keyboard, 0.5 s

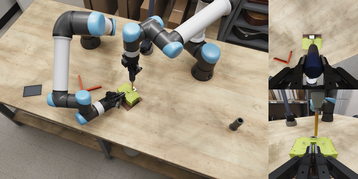R -90 1131 624, 74 22 63, 65 0 -76, 4. L -21 934 668, -1 100 0, 65 1 -76, 35. Camera 1221, -1 86 51, 100 1 0

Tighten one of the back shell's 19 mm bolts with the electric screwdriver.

R> z3 L> f11 x10
